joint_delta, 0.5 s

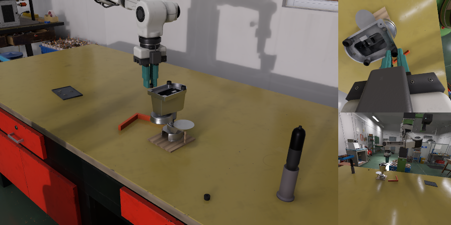R joints -23 73 106 119 -67 -85 7, 581 -211 979, 0 1 -100, -96 30 0, 16. Torso joints 564. Base. Camera -126 -928 1346, 68 60 -43, 67 -74 2

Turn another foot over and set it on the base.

R499494508494508505504494 B500500500
